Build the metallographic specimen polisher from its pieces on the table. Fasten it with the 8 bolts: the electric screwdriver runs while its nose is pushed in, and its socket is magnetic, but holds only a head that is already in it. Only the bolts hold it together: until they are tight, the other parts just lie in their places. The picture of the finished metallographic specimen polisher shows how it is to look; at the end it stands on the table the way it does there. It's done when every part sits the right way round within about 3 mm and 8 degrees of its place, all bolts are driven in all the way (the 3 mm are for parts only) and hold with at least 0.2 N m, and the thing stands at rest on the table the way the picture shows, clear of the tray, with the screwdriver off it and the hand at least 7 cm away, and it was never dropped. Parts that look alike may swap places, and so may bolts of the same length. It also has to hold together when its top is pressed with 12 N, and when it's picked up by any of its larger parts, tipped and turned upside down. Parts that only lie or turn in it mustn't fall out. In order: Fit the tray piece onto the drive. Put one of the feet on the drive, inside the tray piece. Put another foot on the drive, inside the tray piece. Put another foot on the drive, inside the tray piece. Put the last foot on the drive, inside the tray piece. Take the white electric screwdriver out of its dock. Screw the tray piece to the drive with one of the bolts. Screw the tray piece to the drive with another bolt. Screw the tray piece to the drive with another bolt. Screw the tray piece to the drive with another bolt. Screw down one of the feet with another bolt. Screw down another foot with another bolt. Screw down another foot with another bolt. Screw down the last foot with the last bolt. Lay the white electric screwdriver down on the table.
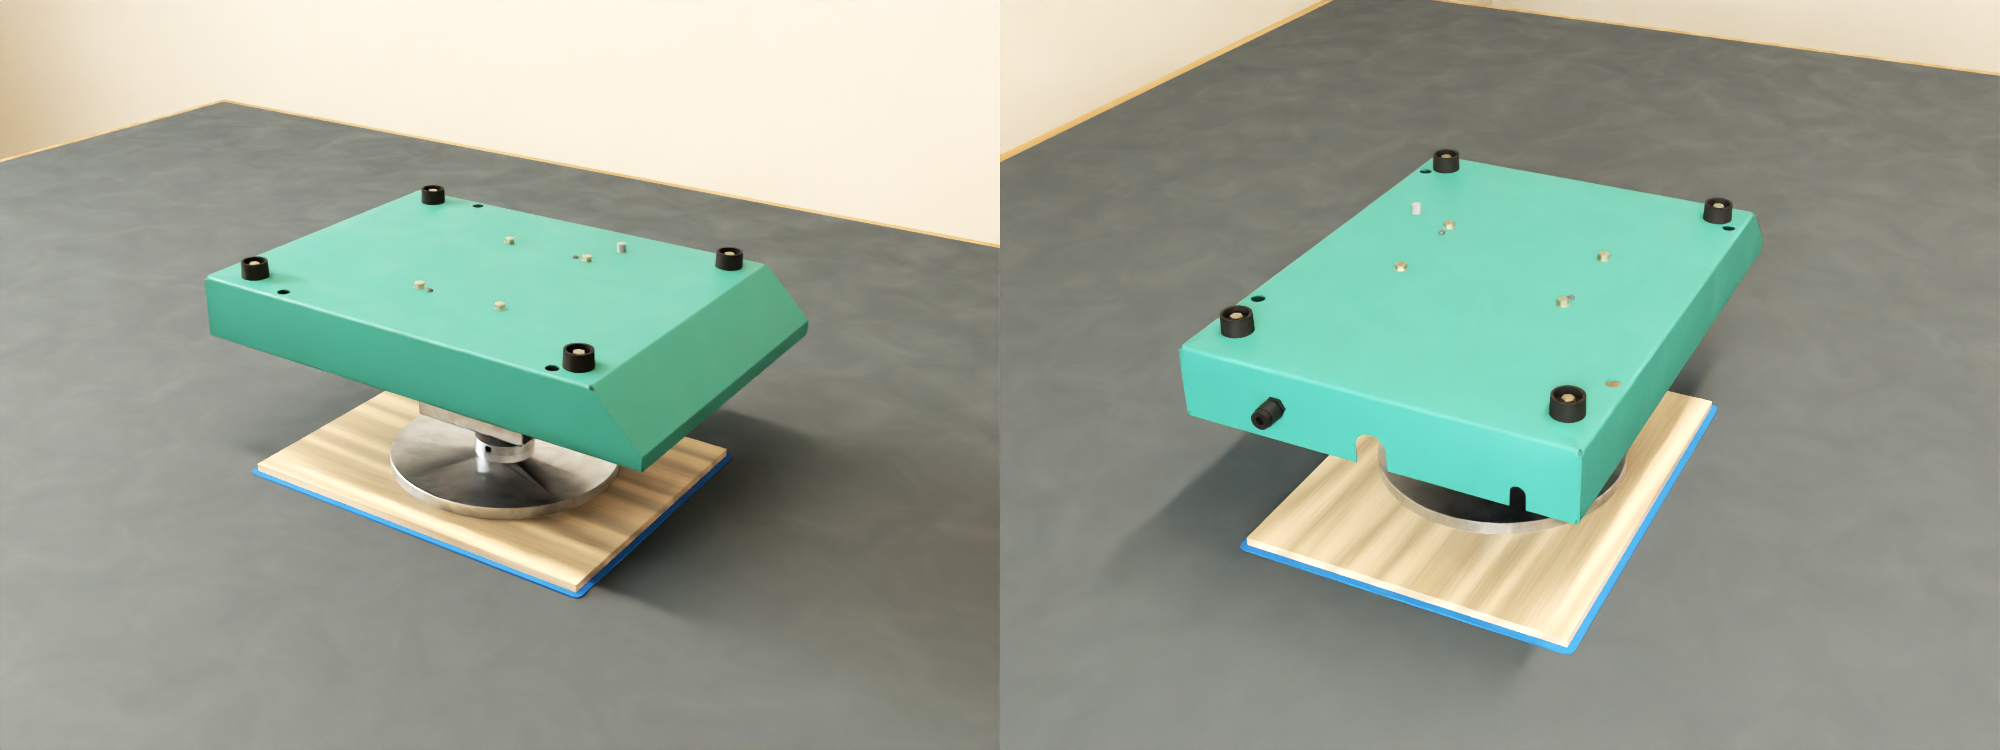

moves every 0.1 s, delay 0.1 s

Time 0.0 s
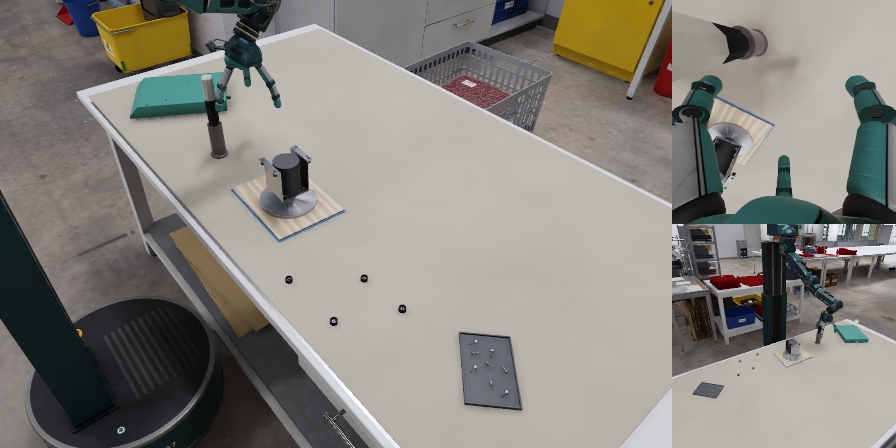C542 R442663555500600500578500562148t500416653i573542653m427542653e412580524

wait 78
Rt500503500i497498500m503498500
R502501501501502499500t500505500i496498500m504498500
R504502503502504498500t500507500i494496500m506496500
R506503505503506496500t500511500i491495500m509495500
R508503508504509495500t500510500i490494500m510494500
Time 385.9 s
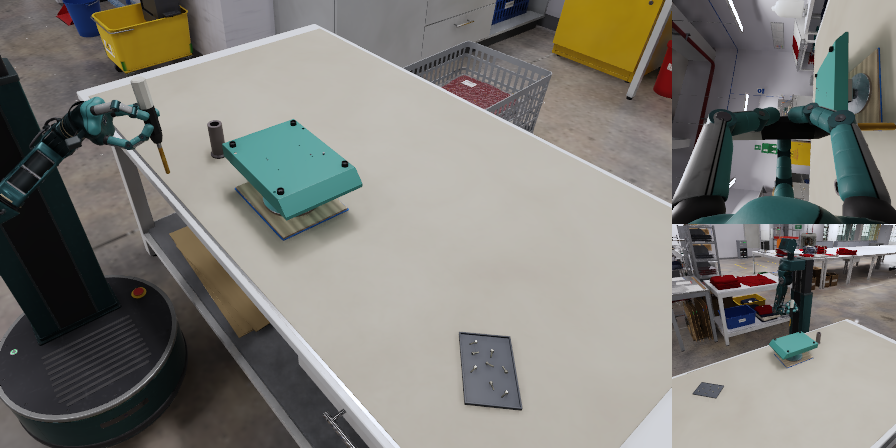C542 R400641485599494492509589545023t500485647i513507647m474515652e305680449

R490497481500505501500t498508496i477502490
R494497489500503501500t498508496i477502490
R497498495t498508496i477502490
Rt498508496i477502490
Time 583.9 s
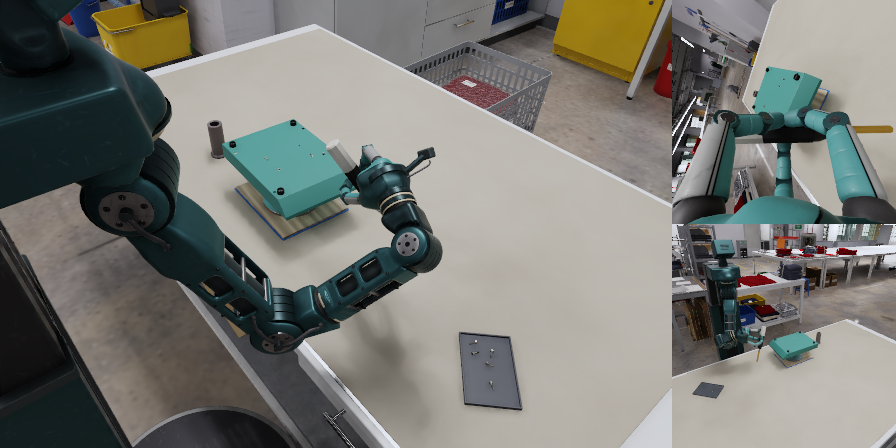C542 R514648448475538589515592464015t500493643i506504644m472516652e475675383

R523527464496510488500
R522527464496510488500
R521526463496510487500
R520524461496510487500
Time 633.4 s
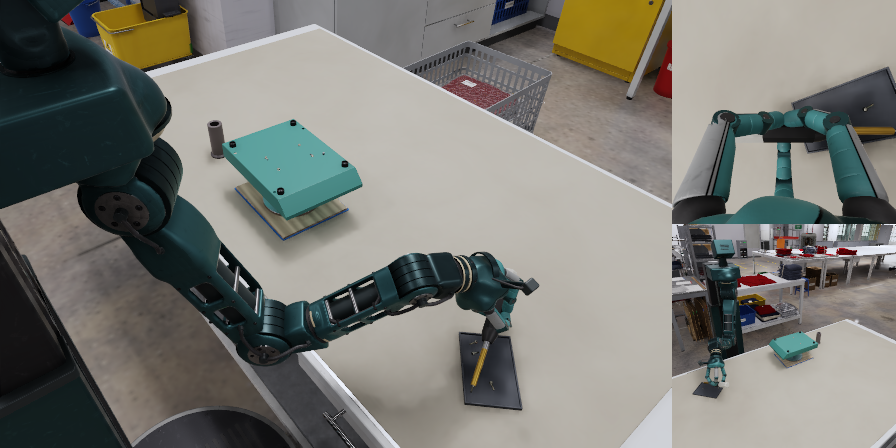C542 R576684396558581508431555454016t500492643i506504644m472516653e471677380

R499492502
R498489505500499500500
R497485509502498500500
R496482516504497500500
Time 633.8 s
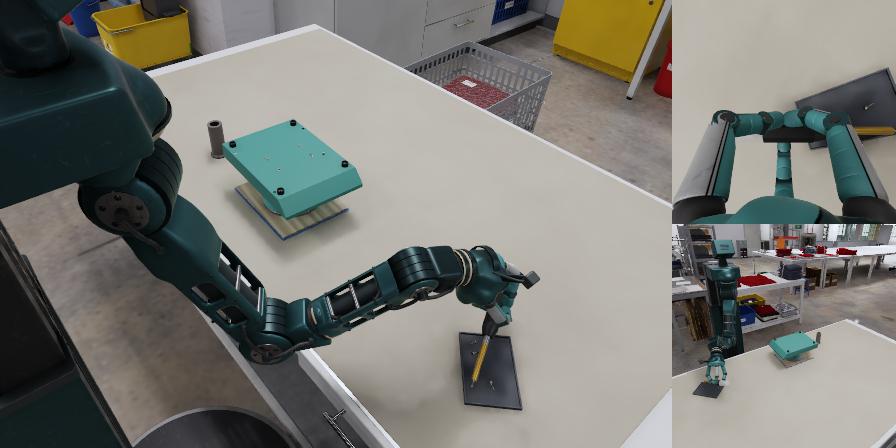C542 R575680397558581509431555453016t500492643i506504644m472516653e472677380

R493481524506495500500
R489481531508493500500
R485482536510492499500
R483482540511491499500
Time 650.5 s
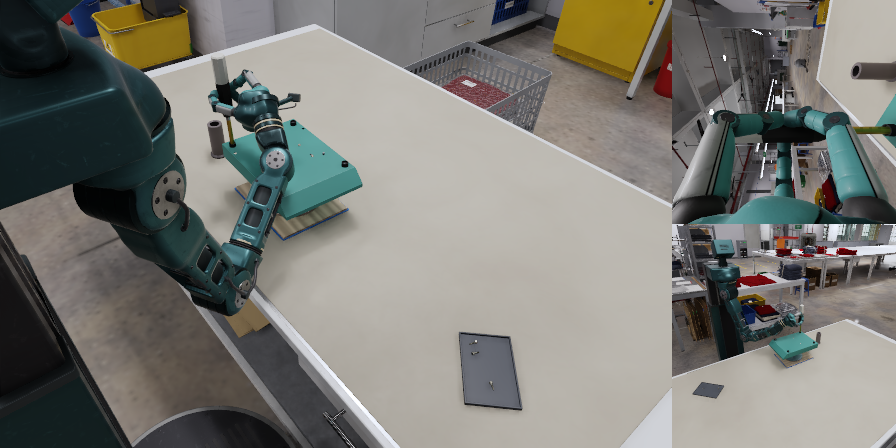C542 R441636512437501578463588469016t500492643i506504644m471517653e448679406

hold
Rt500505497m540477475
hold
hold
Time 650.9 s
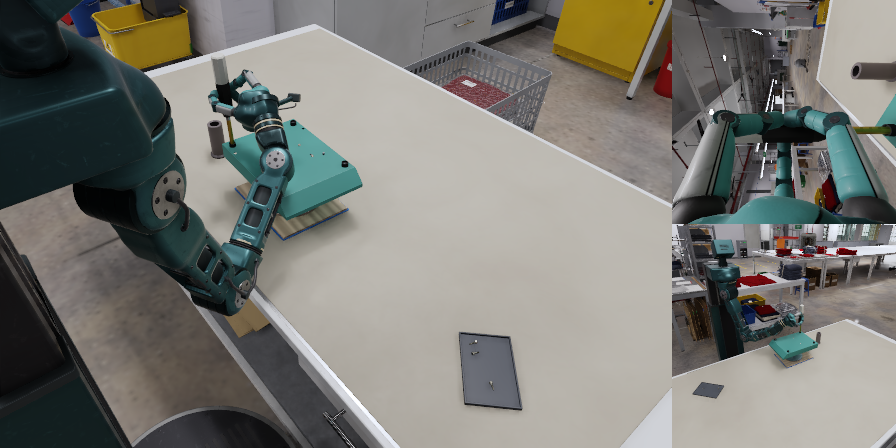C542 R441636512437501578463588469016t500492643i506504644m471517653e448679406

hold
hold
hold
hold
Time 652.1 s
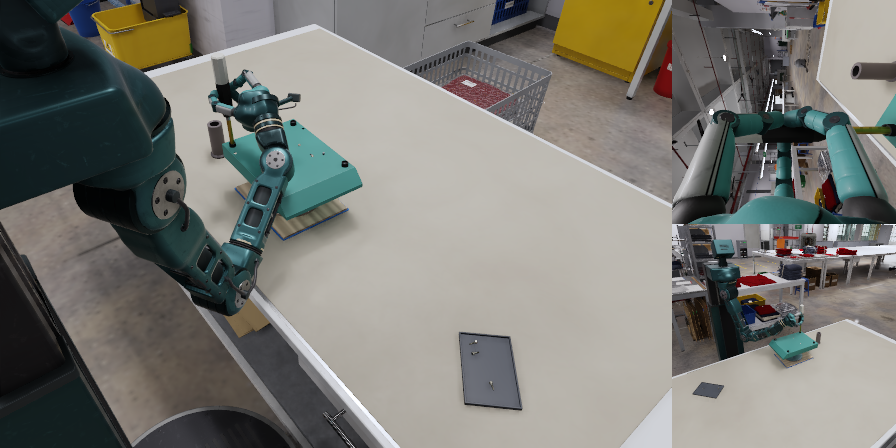C542 R441636512437501578463588469016t500492643i506504644m471517653e448679406

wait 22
R500503501
R500500501
R501495502
R502491502
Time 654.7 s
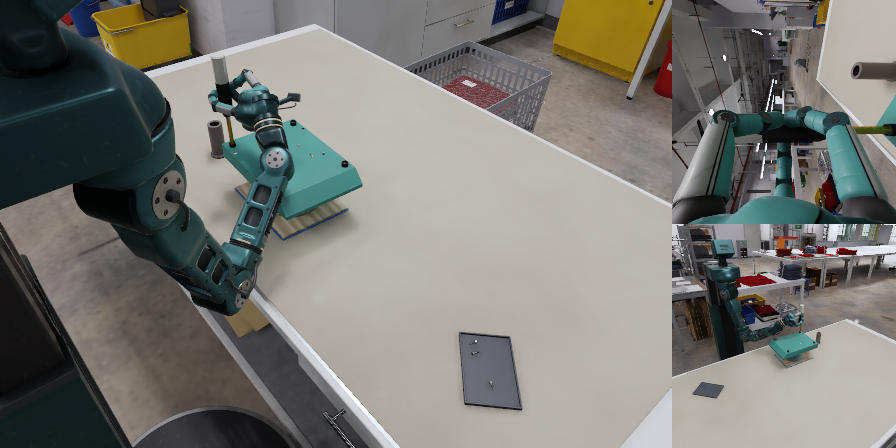C542 R441636512437502578463588469016t500492643i506504644m471517653e448679406

R508486501500501498500m540477474
R517481499501502497500t500505497
R526485498500502496500t500506497i485492488
R533489498499503494500m541476473
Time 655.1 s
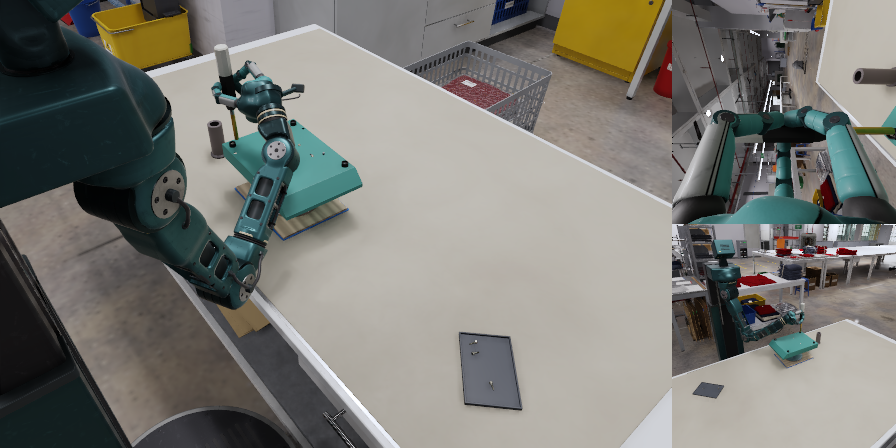C542 R445631513439504579465588469016t500492643i506504644m471517653e451677409

R541493498498504493500
R546497497498504492500
R549499495498504492500m540477474
R549499493497504492500t500505497i486492489
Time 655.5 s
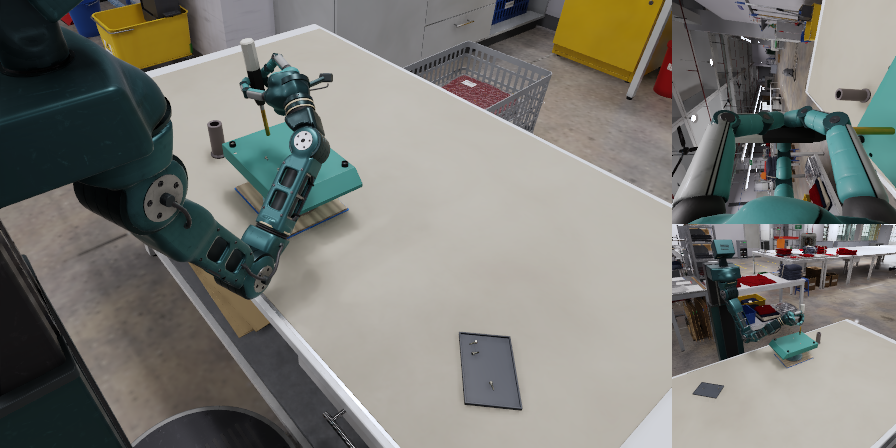C542 R462628512444512582473591468016t500492643i506504644m471517653e459674413

R549499491497505492500
R550499488496505492500
R548500485495505492500
R546501482494505493500
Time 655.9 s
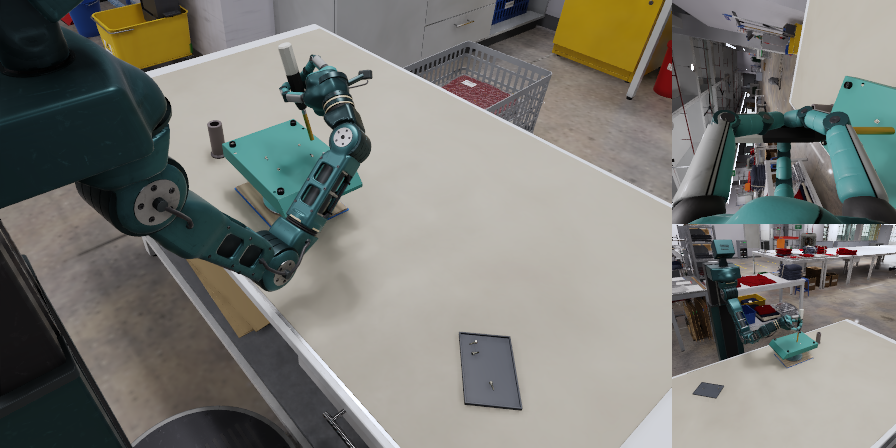C542 R484629508451522584482592466016t500492643i506504644m471517653e471669413

R543504479494505494500
R541508476493505494500
R538512474493505495500
R536515472492505495500
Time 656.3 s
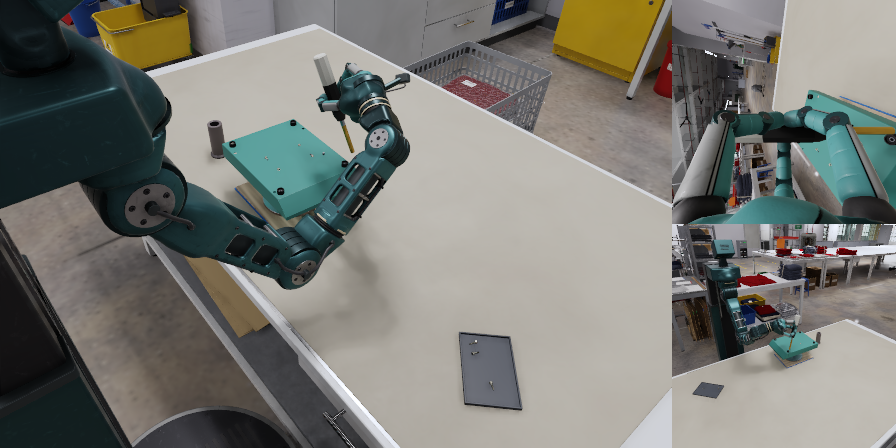C542 R503631499460534585488590458016t500492643i506504644m471517653e481665410

R534517469492505496500
R532517467492505497500
R530517466491505497500
R529518466490506498500
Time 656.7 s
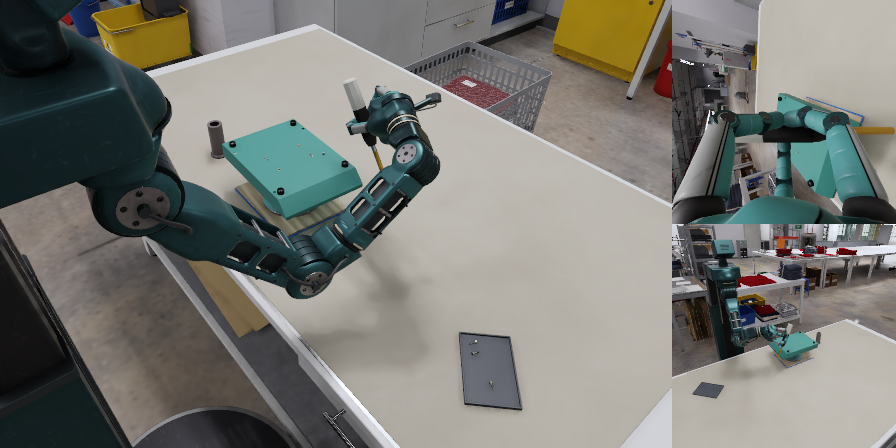C542 R519639486469546583490585449016t500492643i506504644m471517653e486664403

R527518465490506498500
R526519465491505498500
R526519464491505498500
R525519464490506499500
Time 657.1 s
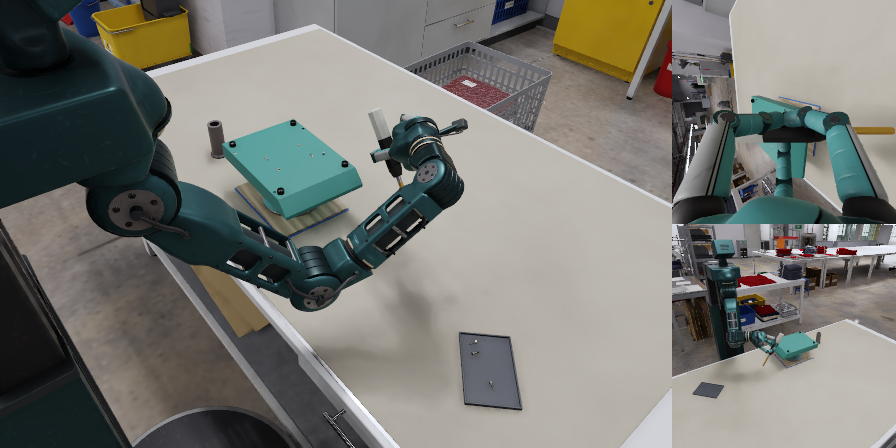C542 R531648471477558578488578438015t500492643i506504644m471517653e490663396

R523520463490506499500
R522520462490505499500
R522520461490505499500
R522519461490506499500
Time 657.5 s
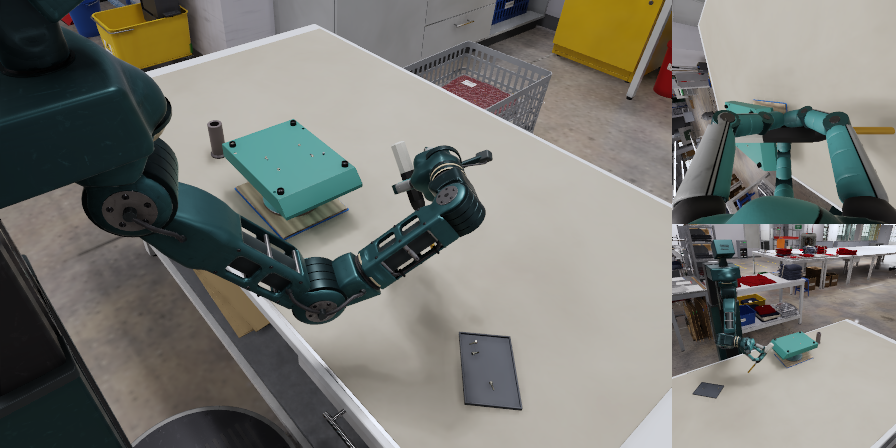C542 R542657454485569570484569429015t500492643i506504644m471517653e492663389

R521519461489506499500
R520518462489506499500
R520518462490506500500
R519519461490506500500
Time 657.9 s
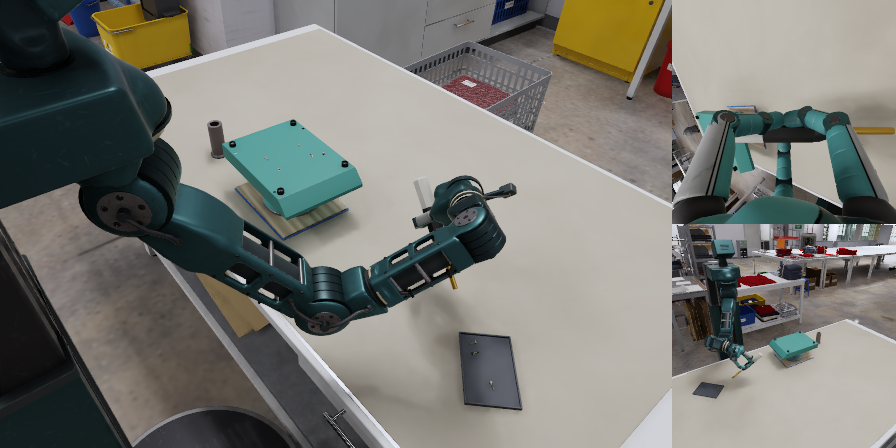C542 R552666437492580560478557421015t500492643i506504644m471517653e495662383

R518520461489506499500
R517520461489506499500
R514519464491505500500
R512519469493505500500
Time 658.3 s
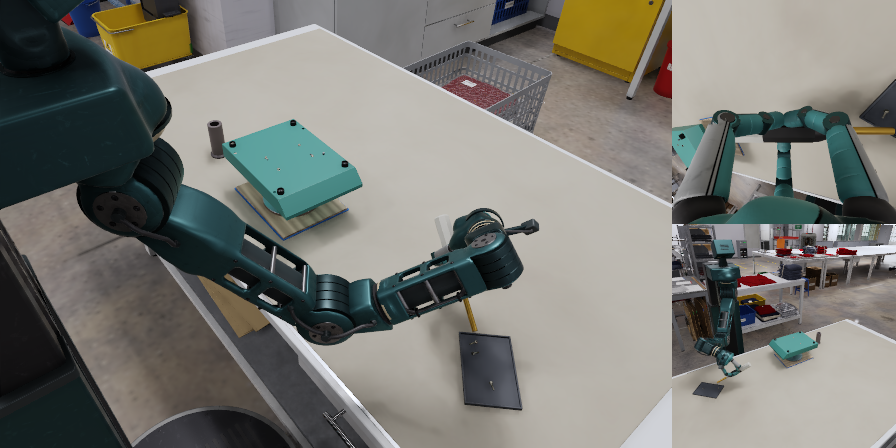C542 R560676420497588548471545415015t500492643i506504644m471517653e497660378

R509517477494504500500
R506514484495502500500
R504510490
R502507495
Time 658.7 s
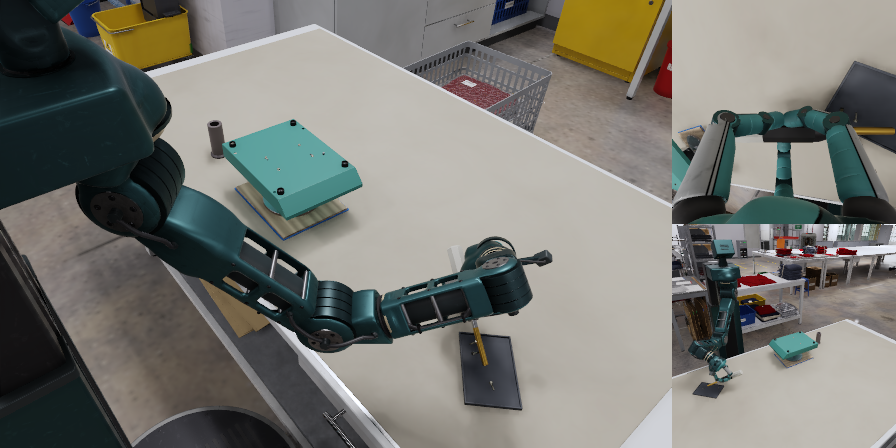C542 R564684409499592540466537413015t500492643i506504644m471517653e497660374

R500503499
hold
hold
R500499500
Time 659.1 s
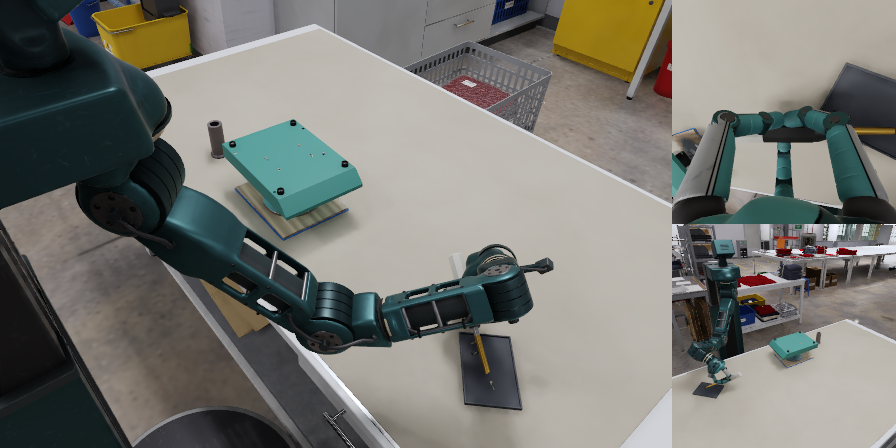C542 R565686408499592539466537413015t500492643i506504644m471517653e497660374

hold
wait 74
R500499499
R501499497
R502499495
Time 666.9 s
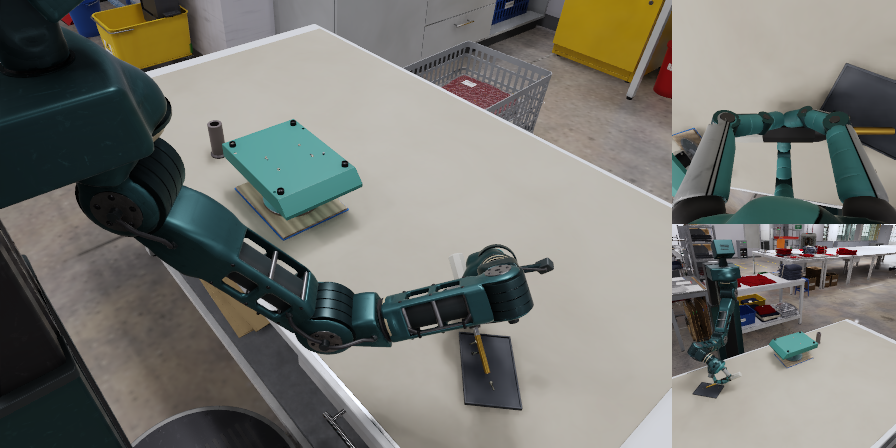C542 R565686407499592539467537413015t500492643i506504644m471517653e497660374

R502500495
R502501496
R501502497
R500502498
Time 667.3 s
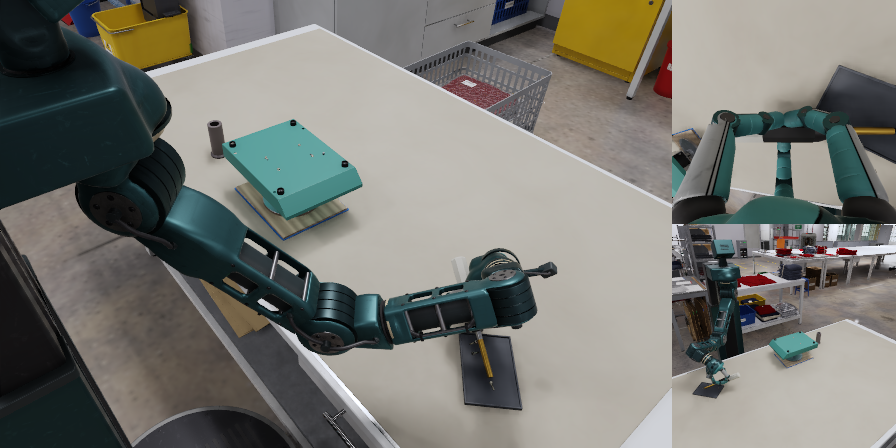C542 R566687406499592539467537413015t500492643i506504644m471517653e498659373

R500501498
R500500498
R501499497
R500499497
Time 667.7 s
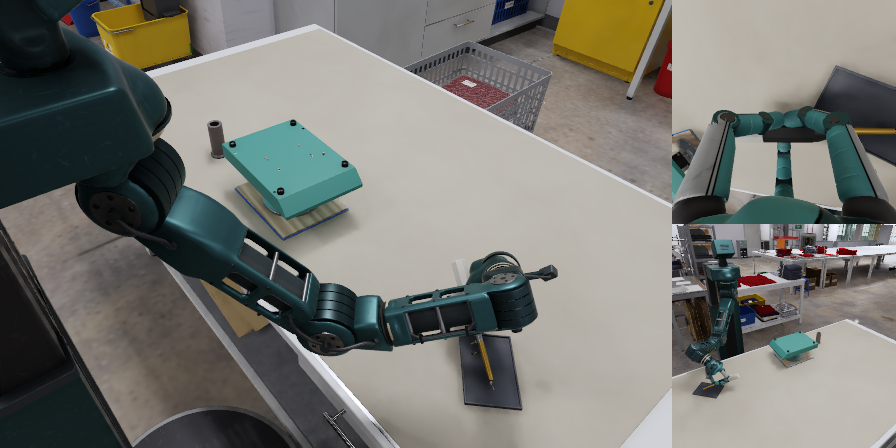C542 R566687405499592539467537413015t500492643i506504644m471517653e497659372

R500499497
R501500496
R501500492
R501499489
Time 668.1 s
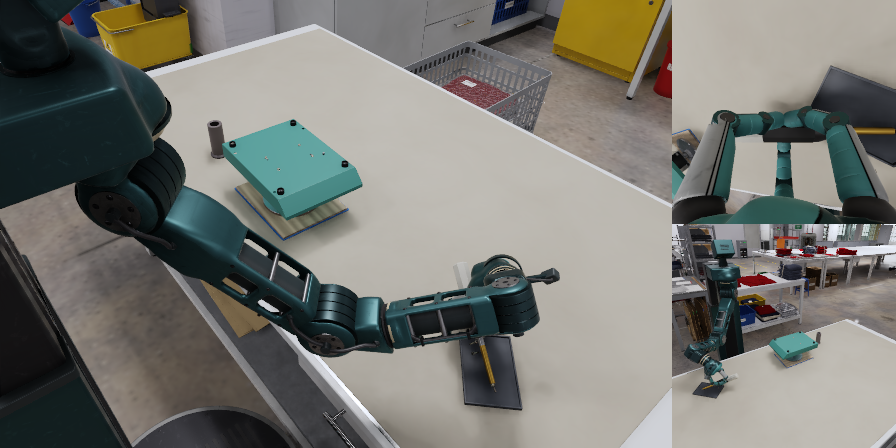C542 R567688403499592539466537413015t500492643i506504644m471517653e498659372

R502498488
R503498489
R502499492
R501499495
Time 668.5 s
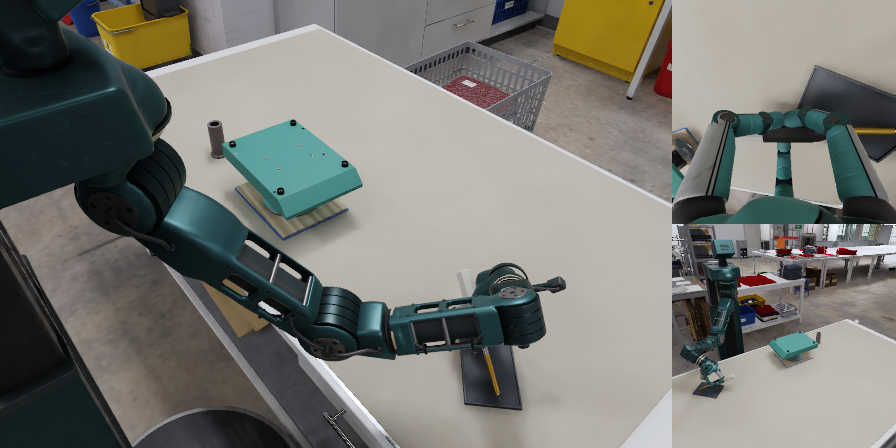C542 R568688398499592539466537413015t500492643i506504644m471517653e499657369

R500499497
R500499498
hold
R500498498
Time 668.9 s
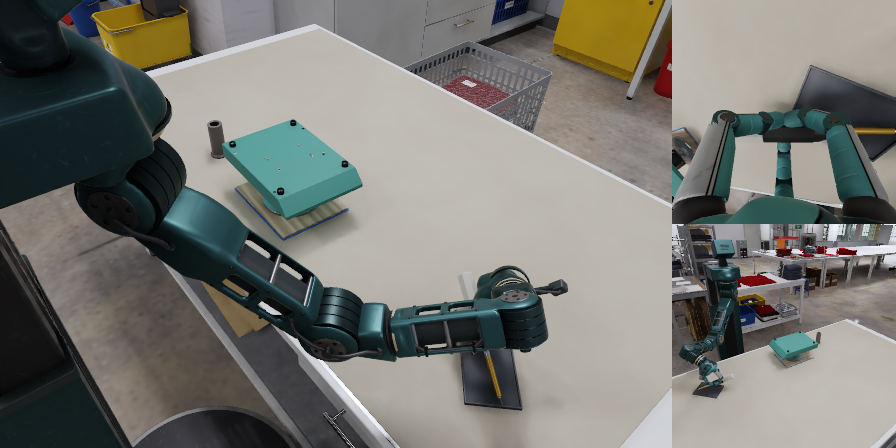C542 R568688397499592539467537413015t500492643i506504644m471517653e499657368

hold
hold
R499498500
hold
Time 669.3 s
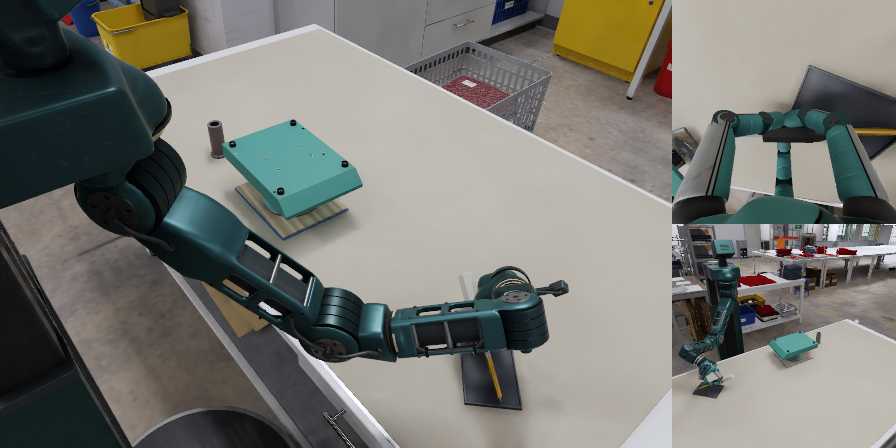C542 R568687397499592539467537413015t500492643i506504644m471517653e499657368

hold
hold
R500497501
R499495505
R499492509
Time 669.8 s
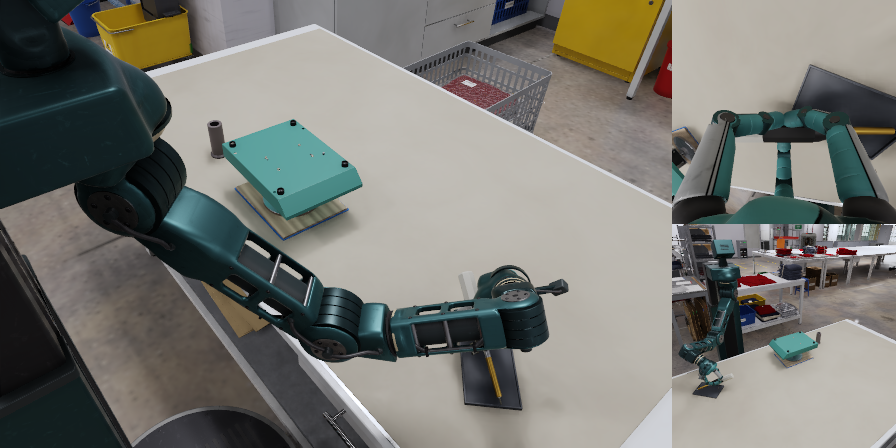C542 R568687397499592539466537413015t500492643i506504644m471517653e499657368

R498493510
R499495506
hold
hold
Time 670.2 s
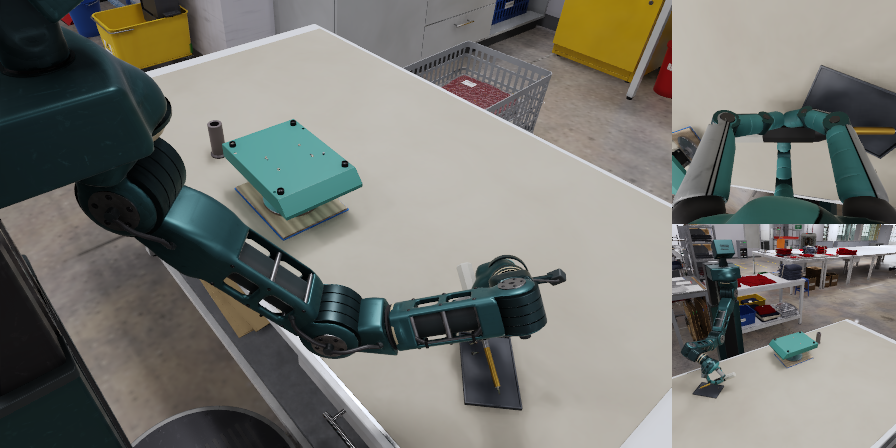C542 R568685400500592539467537413015t500492643i506504644m471517653e499657370

hold
hold
hold
hold
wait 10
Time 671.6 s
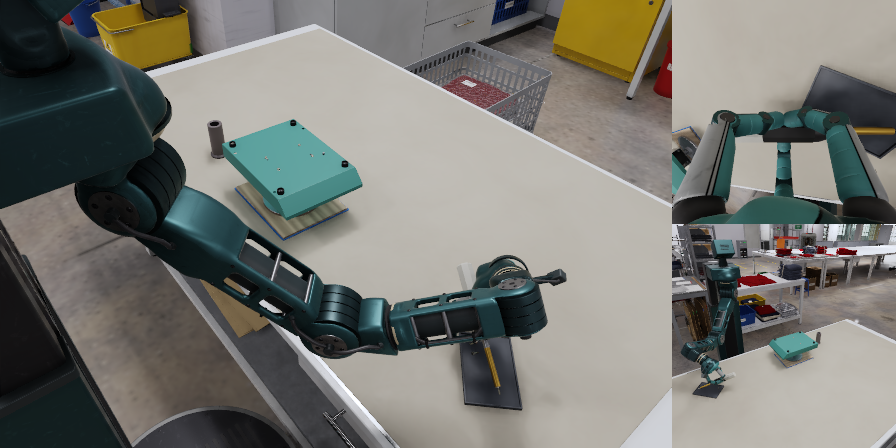C542 R568685400499592539467537413015t500492643i506504644m471517653e499657370

hold
hold
hold
hold
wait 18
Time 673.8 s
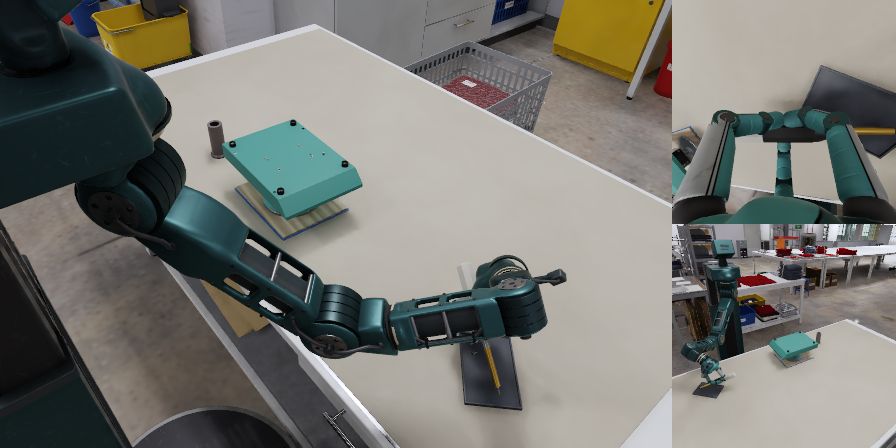C542 R568685400499592539467537413015t500492643i506504644m471517653e499657370

hold
hold
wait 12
R500498500
R499496500
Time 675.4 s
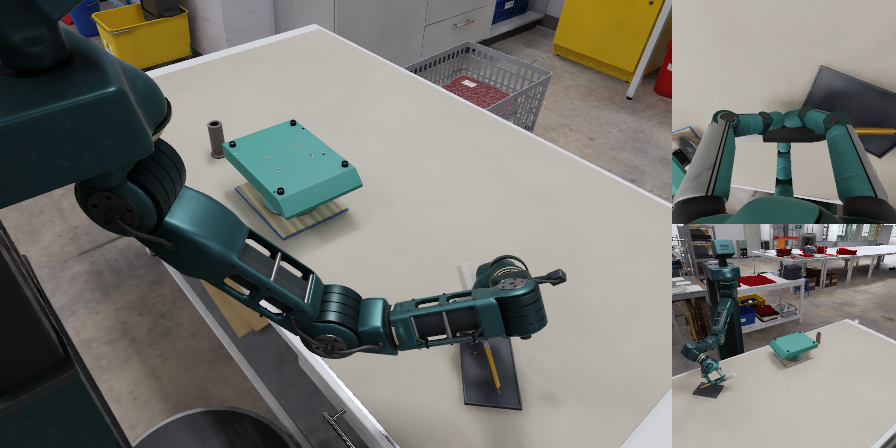C542 R568685400499592539467537413015t500492643i506504644m471517653e499657370

R499493501
R499491502499500499500
R500489504497499498500
R500490506495497497500
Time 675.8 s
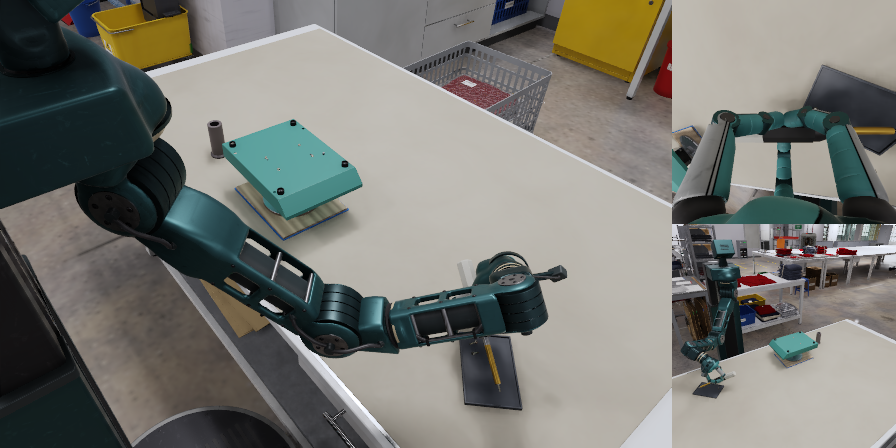C542 R568683401500592539467536413015t500492643i506504644m471517653e499657370

R501492507492495495500
R503495509490493494500
R503497510488492493500
R503498511487491492500
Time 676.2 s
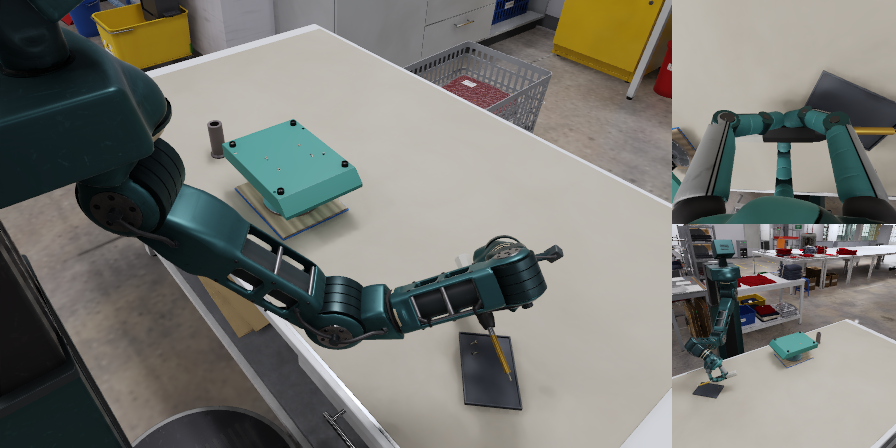C542 R568680403504596528475529407015t500492643i506504644m471517653e501655374

R503500511487491491500
R503500511486491491500
R502500511486491491500
R502499512486491491500
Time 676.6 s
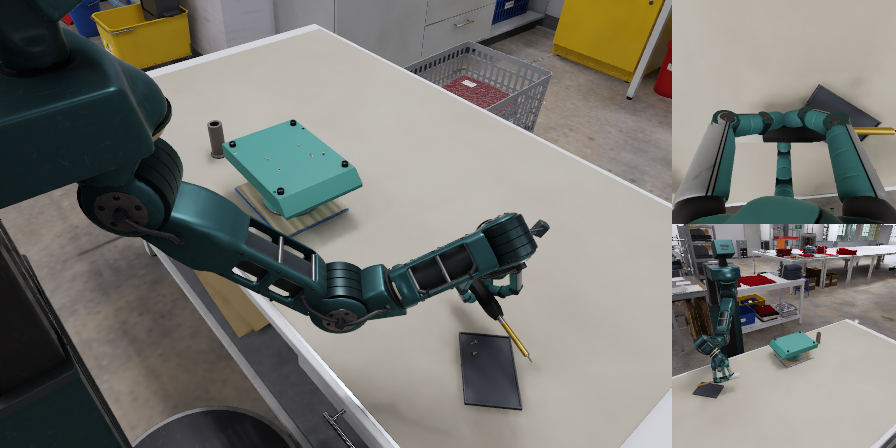C542 R570680407514598510491511401015t500492643i506504644m471517653e501655381

R502500511486491491500
R502500511486490492500
R502499511486490492500
R501498511486491491500
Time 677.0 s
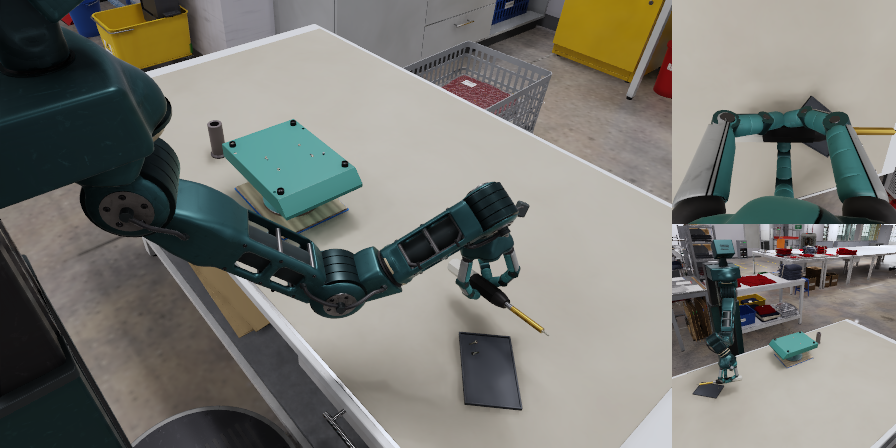C542 R572681412527596492506490401015t500492643i506504644m471517653e500656389

R499499511486491491500
R499499511486491492500
R499498510486491492500
R499498510486491492500
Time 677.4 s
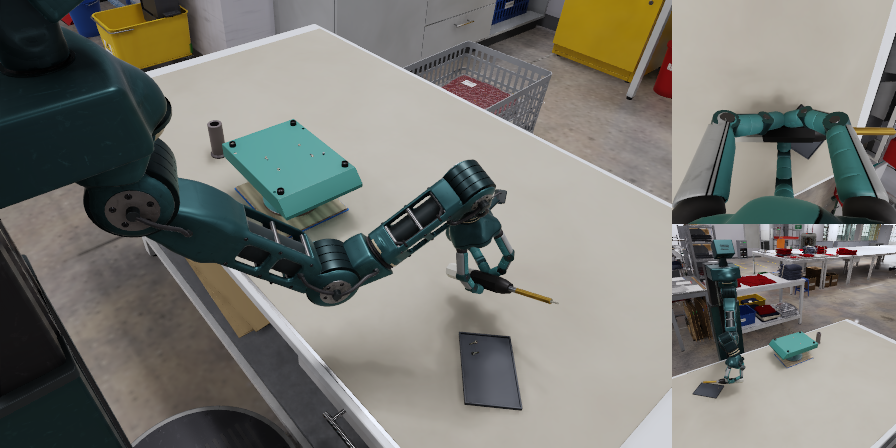C542 R572680416542588478517468407015t500492643i506504644m471517653e497657396

R498498509486491492500
R497498510486490492500
R496497510486490493500
R497496510486491493500
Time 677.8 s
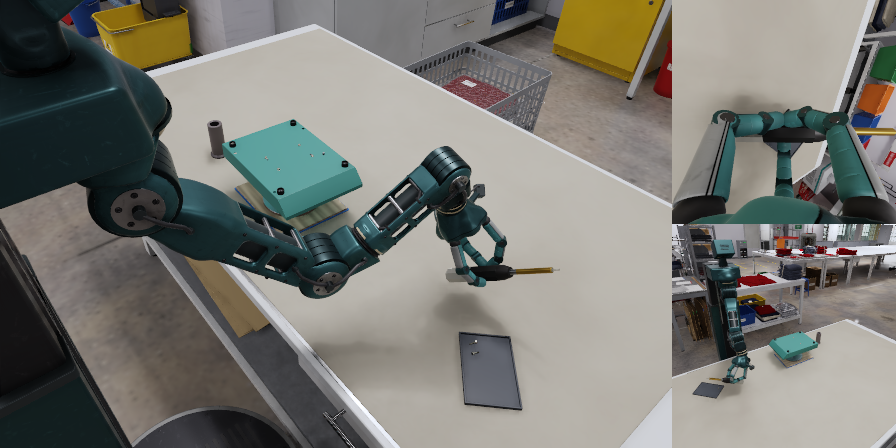C542 R572679420556576467524447419015t500492643i506504644m471517653e492660402

R497494509485491493500
R495494509485491493500m541477474
R494493509485491493500
R494492509485491494500
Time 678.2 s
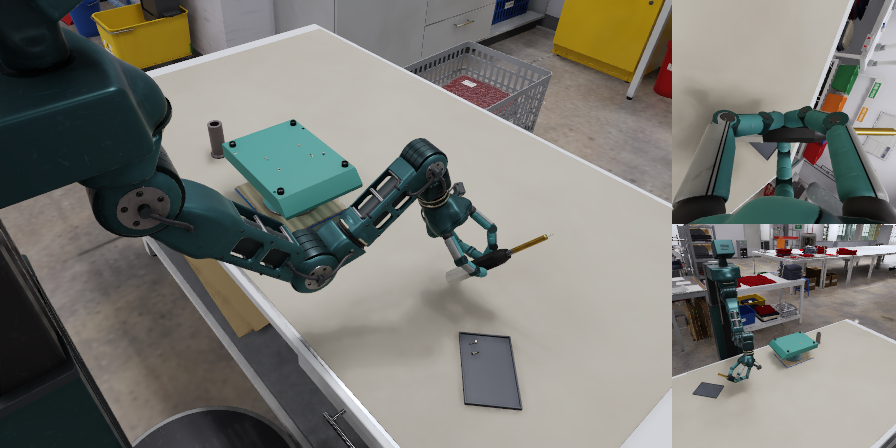C542 R571677424569561461528428436015t500492643i506504644m471517653e487662407

R493492509485490494500
R493492508485490494500i486492489
R492492508485491494500
R492491508485492494500
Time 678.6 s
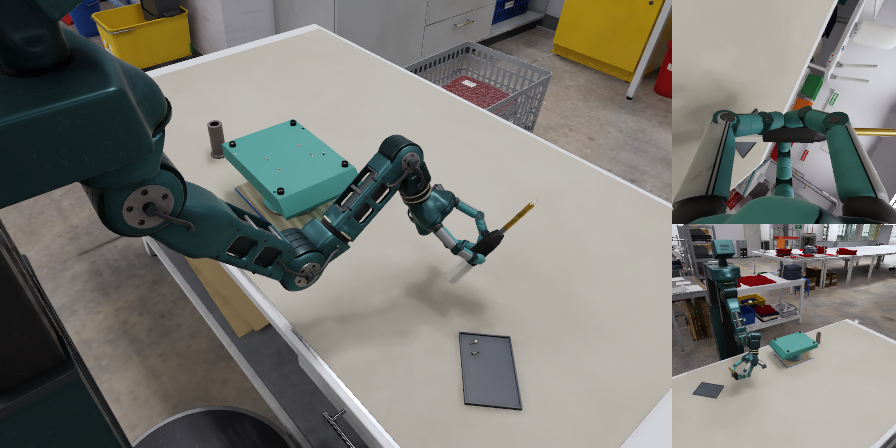C542 R569674428580545460528414458015t500492643i506504644m471516653e481665410

R491490508484491494500
R490490507484491495500
R490490507484492495500
R491490508484492495500
